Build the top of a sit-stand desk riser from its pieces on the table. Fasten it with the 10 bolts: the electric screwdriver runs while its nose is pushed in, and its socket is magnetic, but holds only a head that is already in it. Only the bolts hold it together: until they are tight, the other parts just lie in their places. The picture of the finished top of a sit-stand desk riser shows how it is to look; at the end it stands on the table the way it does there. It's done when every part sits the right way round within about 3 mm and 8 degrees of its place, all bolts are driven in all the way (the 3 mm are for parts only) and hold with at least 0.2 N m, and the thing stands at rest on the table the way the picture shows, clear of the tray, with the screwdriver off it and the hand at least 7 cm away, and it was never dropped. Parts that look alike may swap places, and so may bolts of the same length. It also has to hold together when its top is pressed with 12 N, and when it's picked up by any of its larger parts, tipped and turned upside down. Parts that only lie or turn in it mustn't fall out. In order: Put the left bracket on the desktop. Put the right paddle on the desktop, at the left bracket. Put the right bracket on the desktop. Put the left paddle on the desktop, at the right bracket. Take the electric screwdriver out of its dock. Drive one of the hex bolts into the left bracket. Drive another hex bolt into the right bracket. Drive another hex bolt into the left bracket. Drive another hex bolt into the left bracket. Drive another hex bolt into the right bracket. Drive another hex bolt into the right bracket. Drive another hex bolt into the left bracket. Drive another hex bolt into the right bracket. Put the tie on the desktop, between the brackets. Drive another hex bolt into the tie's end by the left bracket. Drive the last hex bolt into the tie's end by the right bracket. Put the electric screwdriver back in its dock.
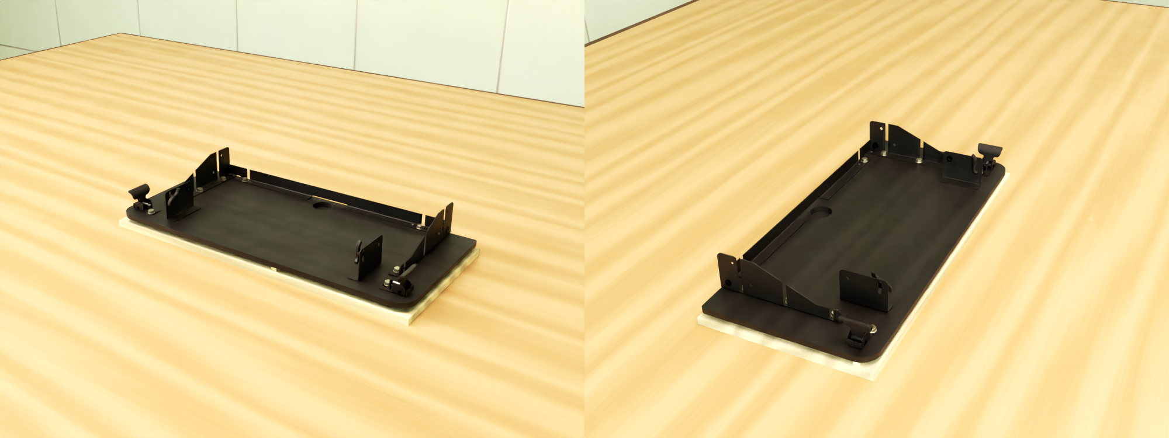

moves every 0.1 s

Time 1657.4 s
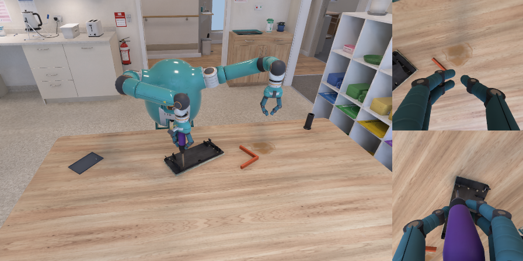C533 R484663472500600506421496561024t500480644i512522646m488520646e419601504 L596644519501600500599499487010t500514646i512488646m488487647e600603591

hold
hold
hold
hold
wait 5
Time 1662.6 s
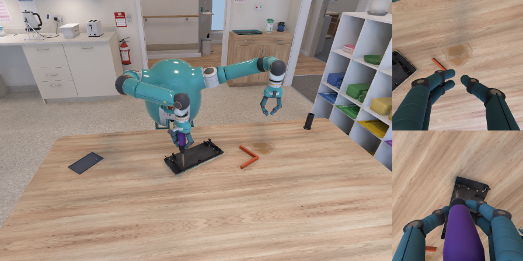C533 R484663472500600506421496561024t500480644i512522646m488520646e419601504 L596644519501600500599499487010t500514646i512488646m488487647e600603591

hold
hold
hold
hold
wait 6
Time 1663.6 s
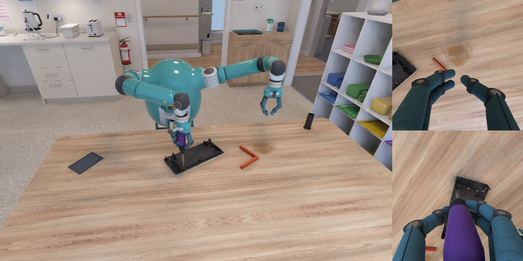C533 R484663472500600506421496561024t500480644i512522646m488520646e419601504 L596644519501600500599499487010t500514646i512488646m488487647e600603591

hold
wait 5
R501500500
R502501500
R503502499499500500500
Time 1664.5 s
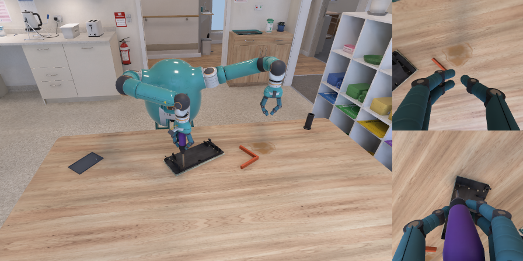C533 R485664472500600506421496561024t500480644i512522646m488520646e419602504 L596644519501600500599499487010t500514646i512488646m488487647e600603591

R503502499
R502503499499500501500
R501503500
R501502500
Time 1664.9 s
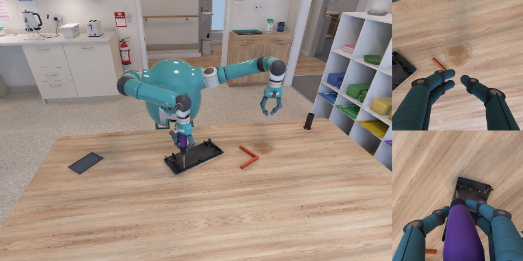C533 R486665471499600504421497561024t500480644i512522646m488520646e421602504 L596644519501600500599499487010t500514646i512488646m488487647e600603591

R500502500
R499503500
R499504501
hold
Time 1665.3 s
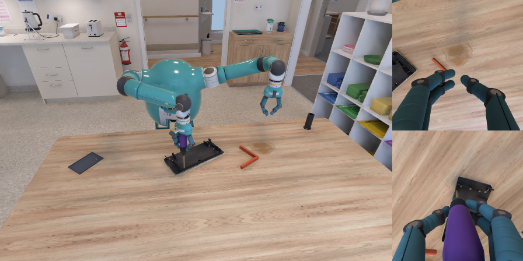C533 R486666471499600504421497561024t500480644i512522645m488520646e420603504 L596644519501600500599499487010t500514646i512488646m488487647e600603591

hold
R499503500
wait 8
R500502500
R500500500
R500498500
R499497500
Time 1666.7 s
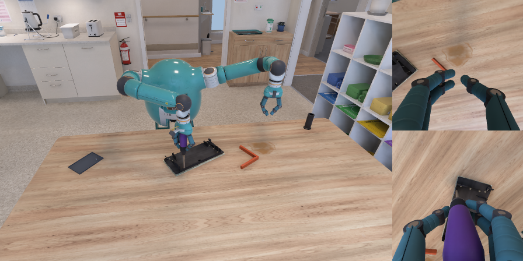C533 R486665471499600504421497561024t500480644i512522645m488520646e421602504 L596644519501600500599499487010t500514646i512488646m488487647e600603591

hold
hold
hold
hold
hold
hold
hold
hold
hold
hold
hold
hold
hold
hold
hold
Rt500527487
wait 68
Rm500481493
hold
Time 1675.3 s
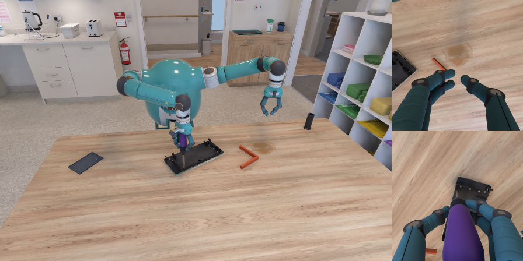C533 R486665471499600504421496561024t500480644i512522646m488520646e420602504 L596644519501600500599499487010t500514646i512488646m488487647e600603591

Ri500475490
hold
hold
hold
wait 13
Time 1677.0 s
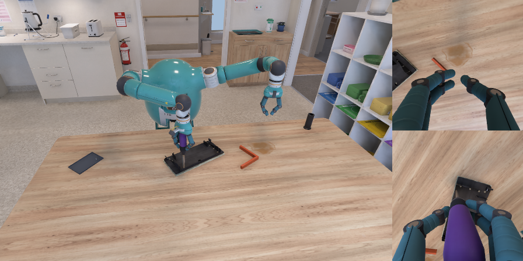C533 R486665471499600504421496561024t500480644i512522646m488520646e420602504 L596644519501600500599499487010t500514646i512488646m488487647e600603591

R501499500500500499500
R501500500
R500502500
R500502500
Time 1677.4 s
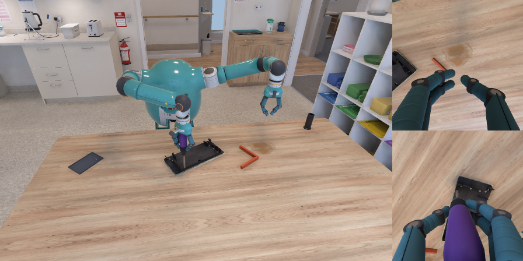C533 R486666471500600504421497561024t500480644i512522646m488520646e420603504 L596644519501600500599499487010t500514646i512488646m488487647e600603591

R500502500
hold
R499501501
hold
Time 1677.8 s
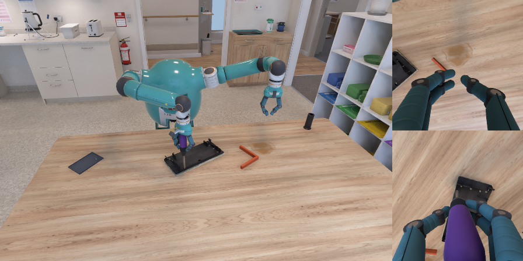C533 R486666471500600504421497561024t500480644i512522646m488520646e420603503 L596644519501600500599499487010t500514646i512488646m488487647e600603591

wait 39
R500501500
R500503500
R500506500
R500508500
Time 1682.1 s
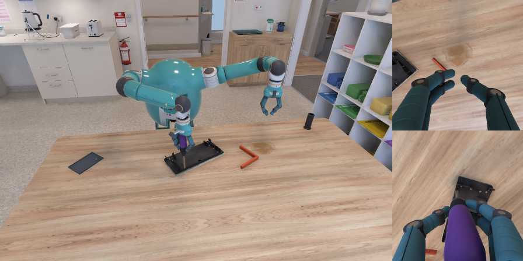C533 R486667471500600504421497561024t500480644i512522646m488520646e420603503 L596644519501600500599499487010t500514646i512488646m488487647e600603591

R500508500
R500508500
R500508500m500480492
R500509500
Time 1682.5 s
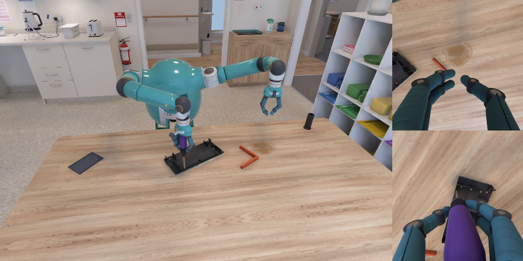C533 R486668472500600504421498561024t500480644i512522645m488520646e420604503 L596644519501600500599499487010t500514646i512488646m488487647e600603591

R500510500
R500511500
hold
Ri500477492m500479492
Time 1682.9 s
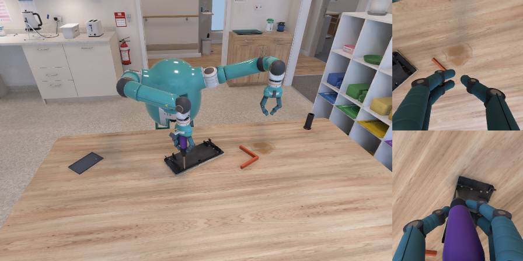C533 R486668472500600504421498561024t500480644i512522645m488520646e420604503 L596644519501600500599499487010t500514646i512488646m488487647e600603591

R499511500
hold
hold
R499511499
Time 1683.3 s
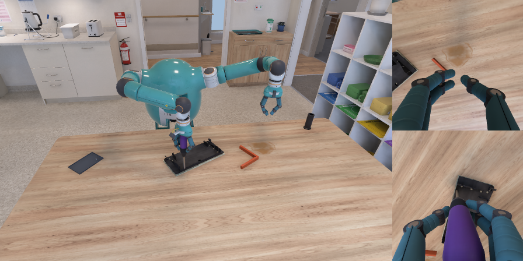C533 R486668472500600504421498561024t500480644i512522645m488520646e420604503 L596644519501600500599499487010t500514646i512488646m488487647e600603591

hold
R499511500
hold
R499511500
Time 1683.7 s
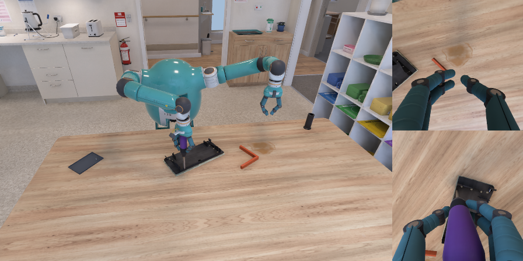C533 R486668472500600504421498561024t500480644i512522645m488520646e420605503 L596644519501600500599499487010t500514646i512488646m488487647e600603591

hold
R499512500
hold
hold
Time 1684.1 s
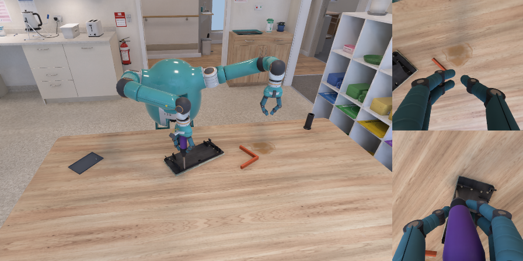C533 R486668472500600504421498561024t500480644i512522645m488520646e420605503 L595644519501600500599499487010t500514646i512488646m488487647e600603591

hold
hold
R499511500
hold
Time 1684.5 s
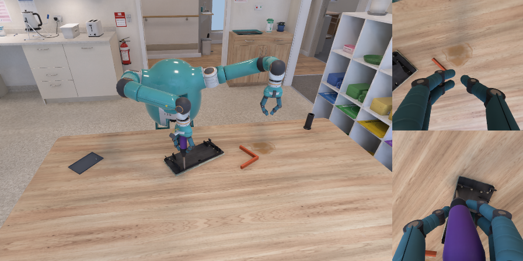C533 R486668471500600504421498561024t500480644i512522645m488520646e420605503 L596644519501600500599499487010t500514646i512488646m488487647e600603591

hold
hold
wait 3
Re499588489
Le500500501
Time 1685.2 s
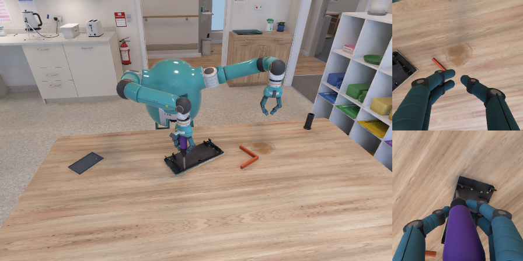C533 R487669473500600504419498559024t500481643i512523645m488520645e420611502 L595644519501600500599499487010t500514646i512488646m488487647e600604591

Rm500479492e498565495
R503503497501500499500m500478491e500484502 L500500496e500502500
hold
hold
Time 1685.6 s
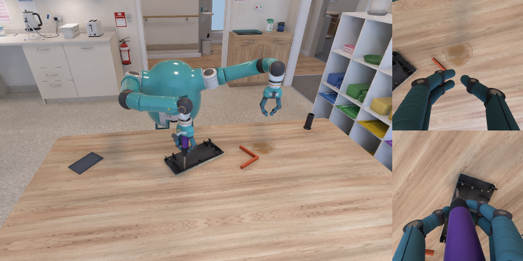C533 R488669473499600505418496558024t500481643i512523645m488521645e421616501 L595645519501600500599499487010t500514646i512488646m488487647e600606590

hold
hold
R500503500
hold
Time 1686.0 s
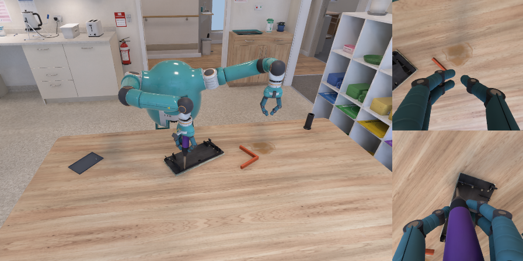C533 R488669473499600505419497558024t500481643i512523646m488521645e421614501 L595644518501600500599499487010t500514646i512488646m488487647e600605590

Rm500479492
hold
hold
hold
hold
hold
hold
hold
hold
hold
hold
hold
hold
hold
hold
Rt500527487
hold
hold
L500500500
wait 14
R499502499
R497496495503500496500
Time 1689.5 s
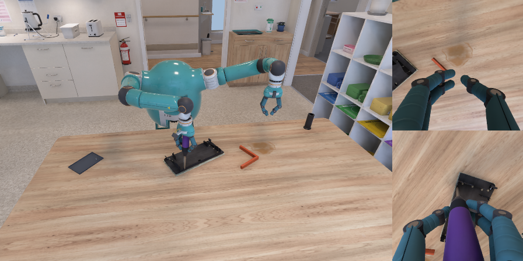C533 R488669473499600505419497558024t500481643i512523646m488521645e421614501 L595644519501600500599499487010t500514646i512488646m488487647e600605590

R494490492506500493500t500525488i500478492m500480492
R495492494505500495500t500521491i500480494m500483494
R499494498t500515494i500486496m500488496
R502497501498500500500t500505498i500495499m500496499
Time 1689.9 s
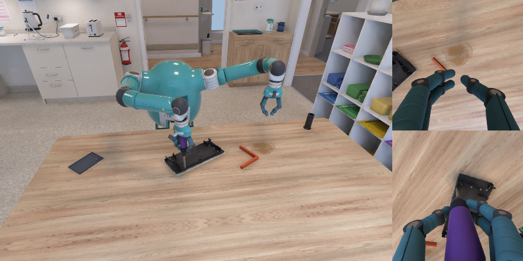C533 R486666471505599511419498558025t500480644i512523646m488521646e418615501 L595644518501600500599499487010t500514646i512488646m488487647e600605590

R501497501496500501500t500501500i500499500m500499500
R500497501495500502500t500501500i500499500m500499500
R500497500495500502500
R500499500
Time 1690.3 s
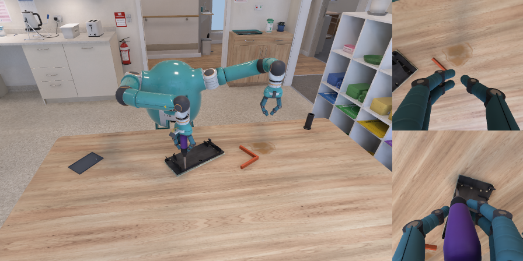C533 R487666471503600504419500558028t500478645i512525647m488522646e418613501 L595644518501600500599499487010t500514646i512488646m488487647e600605590

R500501500t500503499i500498499
R500502500m500498499
Rt500504498i500497499
Ri500497499
Rt500504498m500498499
Rt500504498i500496499
R500501500t500505499m500497499
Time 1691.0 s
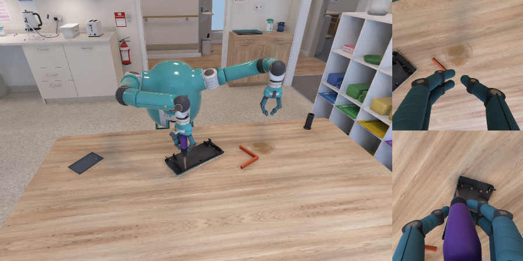C533 R487666471503600504419500558027t500479644i512525646m488522646e418613501 L596644518501600500599499487010t500514646i512488646m488487647e600605590

Rt500500501i500498500m500499500
Rt500503500i500495499m500496499
Rt500508498i500492498m500493498
Ri500493498
Rt500507498i500494499m500495499
Rt500505499i500496499m500497500
Rt500504499m500498500
Rt500502500i500498500m500499500
Rt500501500
R500501500i500499500m500500501
Rt500501500i500499500
Rt500501500
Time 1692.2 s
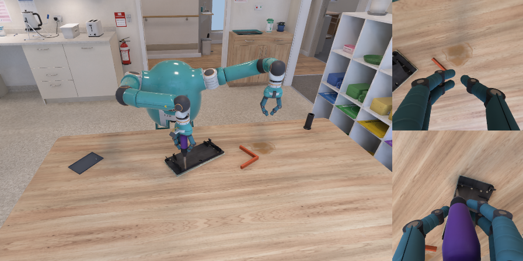C533 R487666471503600504419500558029t500477645i512525646m488522647e418613501 L596644518501600500599499487010t500514646i512488646m488487647e600605590

Rt500499500
Ri500499500m500500499
Ri500500501
hold
Rt500501500i500499500
Rt500502500i500498499m500499500
hold
hold
Rt500501500i500499500
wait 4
Ri500499500m500500501
hold
Rt500501500
hold
Rt500500499m500500499
hold
hold
Rt500501500
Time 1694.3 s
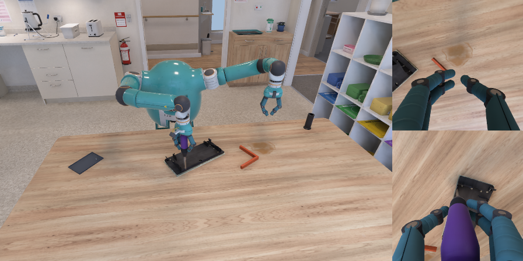C533 R487666471503600504419500558029t500477645i512524647m488521646e418613501 L596644518501600500599499487010t500514646i512488646m488487647e600605590

Rt500503500i500498499m500498500
Rt500505499i500496499m500496499
Ri500497499m500497499
Rt500503500m500498500
Rt500502500i500498500m500499500
Ri500499500
Rt500501500m500499500
hold
hold
Rt500501500m500499500
Rm500500499
Rm500501500
Rt500501500
hold
Ri500499500m500499500
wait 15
Rt500500499
hold
hold
Rt500501500
R500501500
R500503500
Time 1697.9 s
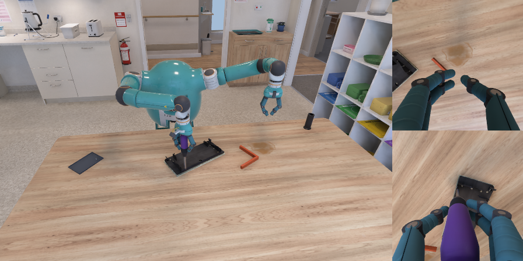C533 R487666471503600504419500558030t500476645i512524647m488522646e418613501 L596644518501600500599499487010t500514646i512488646m488487647e600605590

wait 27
Ri500500499
Rt500499500i500501500m500501500
Rt500498500i500502500m500502500
Rt500496500i500504500m500504500
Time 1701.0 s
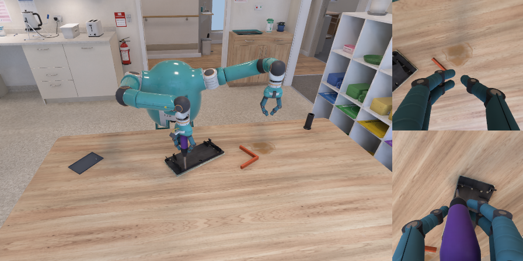C533 R487667471503600504419500558032t500475645i512525647m488523647e418614501 L596644518501600500599499487010t500514646i512488646m488487647e600605590

Rt500495500i500505500m500505500
Rt500490500i500510500m500511500
Rt500489500i500510500m500512500
Ri500507500
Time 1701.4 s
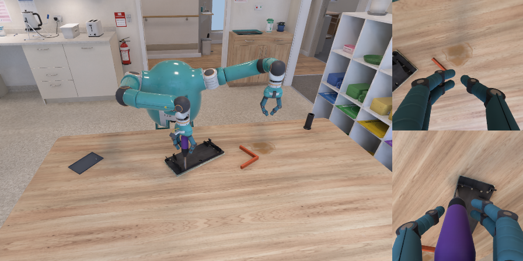C533 R487667471503600504419500558052t500465645i512535647m488533647e418614501 L596644518501600500599499487010t500514646i512488646m488487647e600605590

hold
hold
hold
hold
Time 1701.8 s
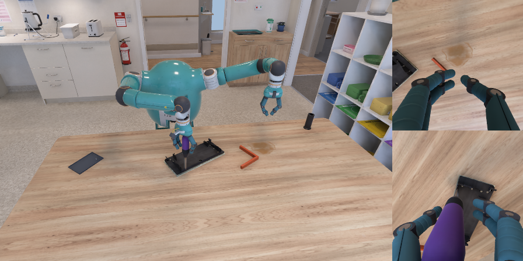C533 R487667471503600504419500558057t500462645i512536647m488537646e418614501 L596644518501600500599499487010t500514646i512488646m488487647e600605590

R499500499499500501500
R499500499498500501500t500503500i500497500m500498500
R499500499498500501500t500511500i500489500m500489500
Rt500506499i500495499m500496499
